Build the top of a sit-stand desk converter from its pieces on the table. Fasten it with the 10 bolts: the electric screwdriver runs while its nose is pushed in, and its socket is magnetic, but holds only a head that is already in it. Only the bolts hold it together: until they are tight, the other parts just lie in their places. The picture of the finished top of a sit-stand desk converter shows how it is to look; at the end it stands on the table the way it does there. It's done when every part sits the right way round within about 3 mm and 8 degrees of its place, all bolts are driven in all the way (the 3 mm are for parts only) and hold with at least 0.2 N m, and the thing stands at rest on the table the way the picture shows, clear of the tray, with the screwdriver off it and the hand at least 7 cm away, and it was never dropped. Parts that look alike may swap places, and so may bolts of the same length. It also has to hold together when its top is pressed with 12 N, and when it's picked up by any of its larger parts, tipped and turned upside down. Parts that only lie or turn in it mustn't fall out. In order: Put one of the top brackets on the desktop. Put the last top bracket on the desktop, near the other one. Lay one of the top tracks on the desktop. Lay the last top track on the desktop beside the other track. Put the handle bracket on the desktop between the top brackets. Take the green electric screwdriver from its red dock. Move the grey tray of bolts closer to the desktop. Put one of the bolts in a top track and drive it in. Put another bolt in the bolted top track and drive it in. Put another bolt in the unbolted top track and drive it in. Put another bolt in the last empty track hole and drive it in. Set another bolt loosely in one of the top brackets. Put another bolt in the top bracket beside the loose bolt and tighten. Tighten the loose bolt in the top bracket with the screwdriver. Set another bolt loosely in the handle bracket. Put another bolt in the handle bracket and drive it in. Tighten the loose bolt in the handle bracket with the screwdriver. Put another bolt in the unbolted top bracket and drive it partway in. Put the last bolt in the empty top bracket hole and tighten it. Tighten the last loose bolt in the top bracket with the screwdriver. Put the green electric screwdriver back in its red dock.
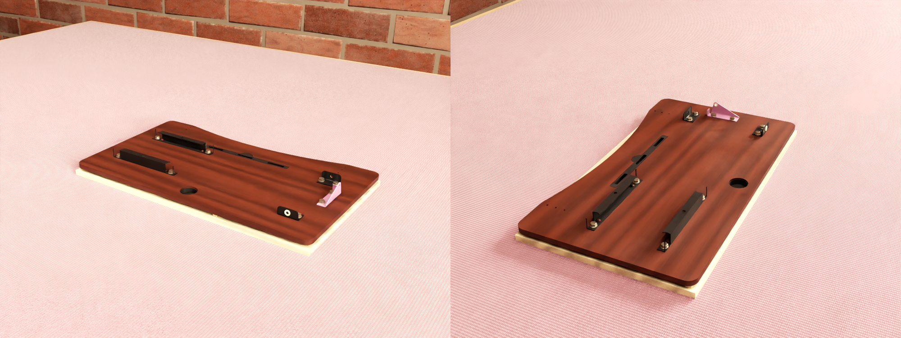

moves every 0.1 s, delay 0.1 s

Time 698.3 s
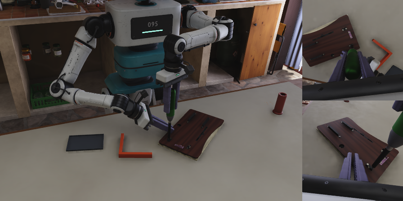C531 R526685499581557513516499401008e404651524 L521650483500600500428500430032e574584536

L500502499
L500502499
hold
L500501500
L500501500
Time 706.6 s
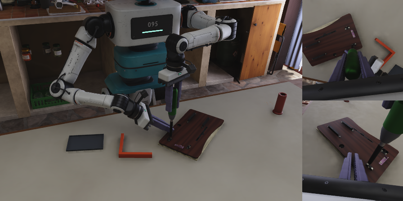C531 R526685499581557513516499401008e404651524 L523650486500600500428500430032e578584538

L500502500
L500502500
hold
L500501500
L500501500
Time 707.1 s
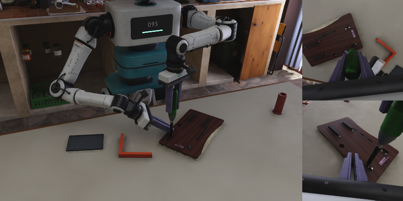C531 R526685499581557513516499401008e404651524 L523652486500600500428500430032e578585538

L500502500
L500502500
hold
L500500500
L500500500
L500500500
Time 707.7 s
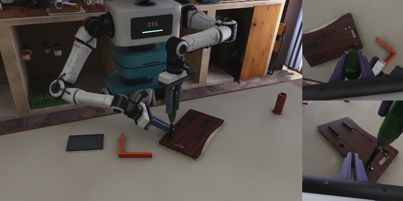C531 R526685499581557513516499401008e404651524 L523653486500600500428500430032e578586538

hold
hold
hold
hold
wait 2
L500500500
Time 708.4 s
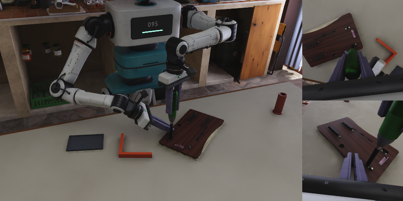C531 R526685499581557513516499401008e404651524 L523653486500600500428500430032e578586538

hold
L500501500
L500502500
L500503500
L500504500
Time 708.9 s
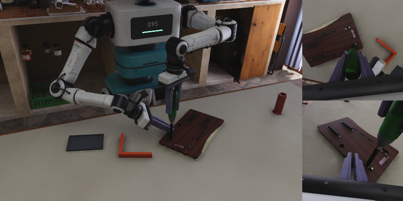C531 R526685499581557513516499401008e404651524 L523653486500600500428500430032e578586538

L500505500
L500506500
L500506500
L500506500
L500505500
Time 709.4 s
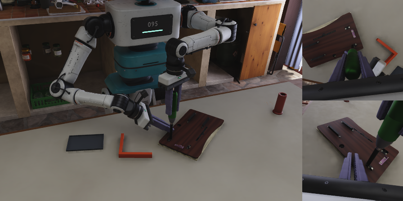C531 R526685499581557513516499401008e404651524 L523654486500600500428500430032e578587538

hold
hold
hold
hold
hold
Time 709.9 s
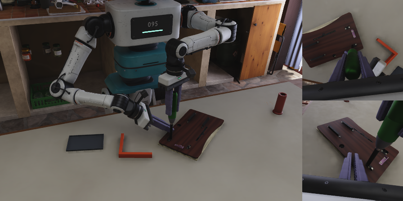C531 R526685499581557513516499401008e404651524 L523654486500600500428500430032e578587538

hold
hold
hold
hold
hold
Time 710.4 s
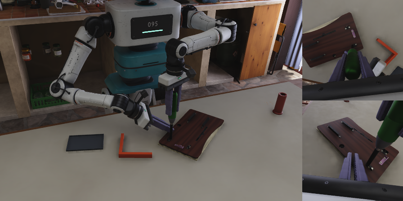C531 R526685499581557513516499401008e404651524 L523654486500600500429500430032e578587538

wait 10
L500503500
L500502500
L500501500
L500500500
L500500500
L500500500
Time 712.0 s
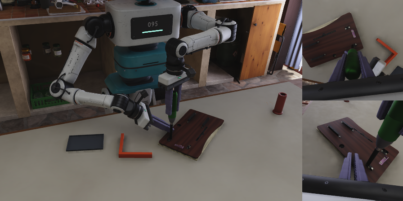C531 R526685499581557513516499401008e404651524 L523654486500600500428500430032e578586538

L500500500
hold
hold
hold
hold
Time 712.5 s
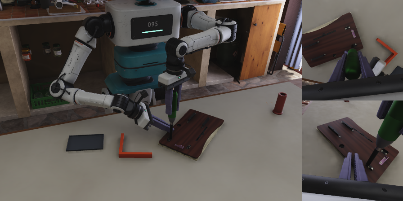C531 R526685499581557513516499401008e404651524 L523654486500600500428500430032e578586538

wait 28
L500499500
L500498500
L500496500
L500492500
R499502501 L500486500
R499500501 L500482500
R497496500 L503479500
R495489499 L509477503
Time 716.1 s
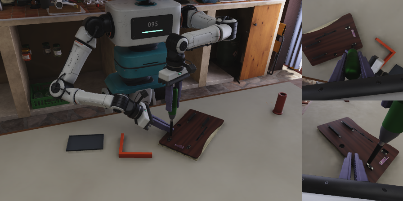C531 R526685499581558513516499401008e404651524 L523649487500600500428500430032e578584538

R491481497500500501500 L518479508
R488474496 L528482513
R485468495499499503540 L536486517
R483462495499497506540 L543490520
R484458493499497507540 L547493521
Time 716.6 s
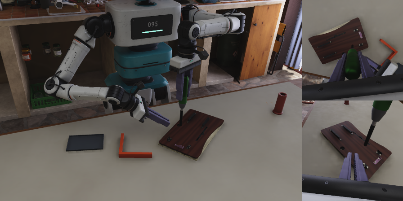C531 R519671497578561513517499401008e399643517 L538638493500600499428499430032e593579547

R485456491498496508540 L548494521
R487458491498496509540 L547494522
R489463493499497508540 L547494522
R491471495499497506540 L547494522
R494480496499498504540 L546494521
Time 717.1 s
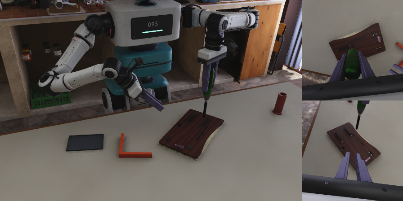C531 R511649493567572515523499403040e402632504 L565635504500600499428500430032e611580565

R497489498500499503540 L546494521
R499496500500499501540 L546493521
R500499500500499500540 L546493521
R500500500500500500540 L547494521
R500500500500500500540 L548494521
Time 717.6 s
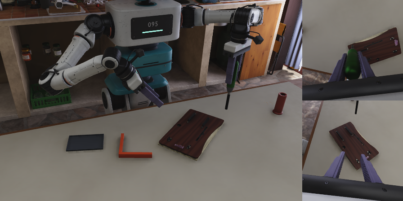C531 R510645492564575516525500403048e404630502 L588632514500600500428500430032e620581581

R500501501500500500540 L548493522
R500501500500500500540 L548492522
R500500500500500500520 L548492521
L548493521e503499523
Re502503501 L547494521
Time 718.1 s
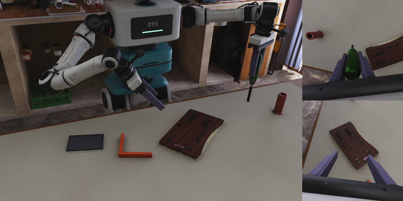C531 R510645492564575516525500403100e404630502 L618629527500600500428500430032e625583600

L547494521
L546494521
L546493521
L546493521
L544495519
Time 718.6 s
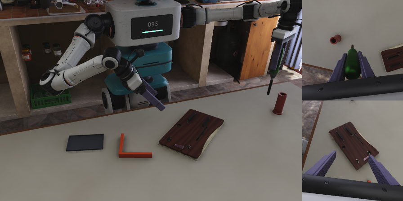C531 R510645492564575516525500403100e404631502 L642626537500600500428500430032e625583606

L539498517
L530502514
L520505509
L512506505
L504505502
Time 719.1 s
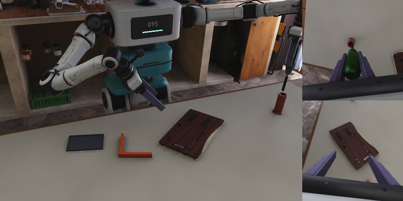C531 R510645492564575516525500403100e404631502 L661626546500600500428500430032e625583607

L500503500
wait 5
L500499500
hold
hold
hold
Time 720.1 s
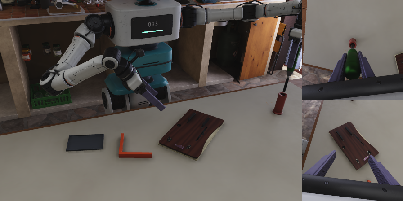C531 R510645492564575516525500403100e404631502 L662628546500600500428500430032e625584608

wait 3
L500501500
L499504500
L499508501
L499513501
L499517500
L499521500e500503505
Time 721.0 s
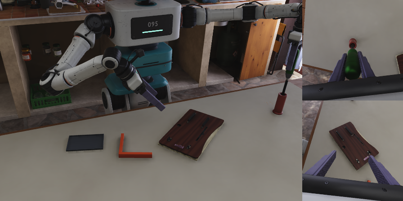C531 R510645492564575516525500403100e404631502 L662634546500600500428500430032e626586610

L500525500
L500526500
L499526501
L499523501
L500518500
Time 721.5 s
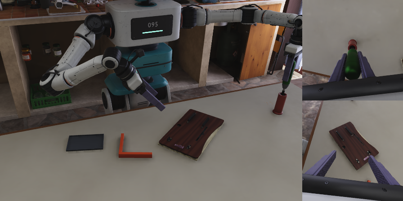C531 R510645492564575516525500403100e404631502 L662648547500600500428500430032e626589612

L501514500
L501510500
L500507500
L499506500
L500504500
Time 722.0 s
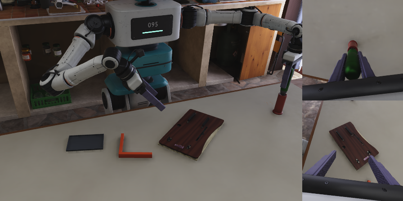C531 R510645492564575516525500403100e405631502 L662655547500600500428500430032e626591612

L500503500
hold
hold
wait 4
L499502501500500501534
hold
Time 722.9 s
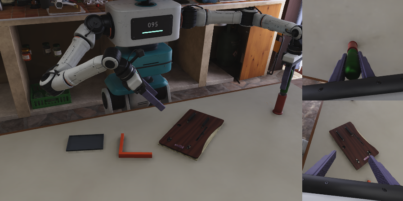C531 R510645492564575516525500403100e405631502 L662656546501600500428500430032e626591612

hold
hold
L500501500
hold
hold
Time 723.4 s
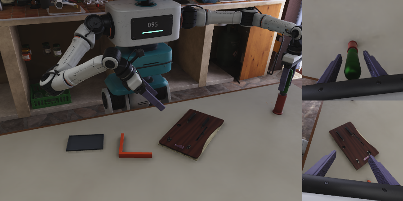C531 R510645492564575516525500403100e404631502 L662657547500600500428500430066e626591613

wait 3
L500498500
L500495500
L500489500
L500481500
L500471499
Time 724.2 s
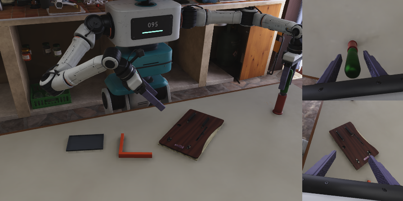C531 R510645492564575516525500403100e405631502 L662653547500600499428500430066e626590612

L500462500
L500459500
L500460501501500500500
L499468500
L500478500
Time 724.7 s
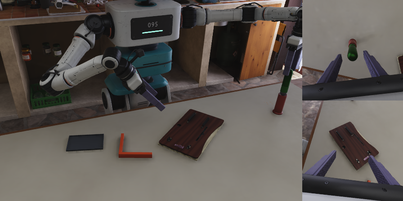C531 R510645492564575516525500403100e405631502 L662632546500600500428500430066e625585609

L500488500
L500495500
hold
hold
hold
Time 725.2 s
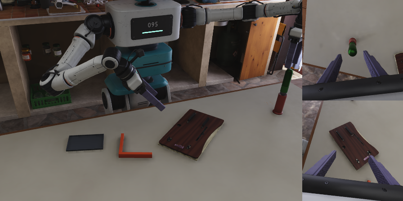C531 R510645492564575516525500403100e405631502 L662628547500600500428500430066e625584608

hold
hold
hold
hold
hold
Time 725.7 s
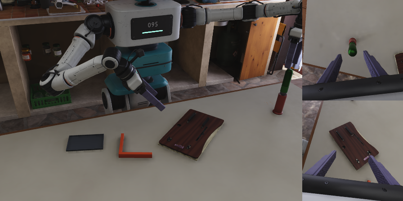C531 R510645492564575516525500403100e405631502 L662628547500600500428500430066e625584608

hold
hold
hold
hold
hold
